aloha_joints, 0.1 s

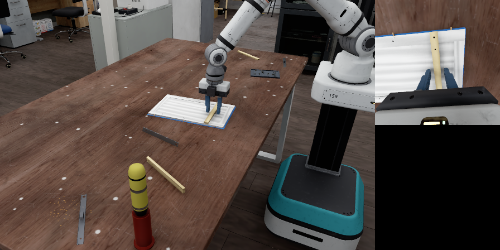R joints 53 48 94 0 38 122, 410 -460 21, 0 0 -100, -9 100 0, 34. Torso joints 463. Base. Camera 1450 -61 603, -77 -38 -51, -44 90 0
[0.919, 0.835, 1.647, -0.004, 0.669, 2.129, 0.30, 0.463, 0.000, 0.000, 0.000]

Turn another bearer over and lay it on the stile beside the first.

[0.919, 0.830, 1.647, -0.004, 0.673, 2.129, 0.30, 0.463, 0.000, 0.000, 0.000]
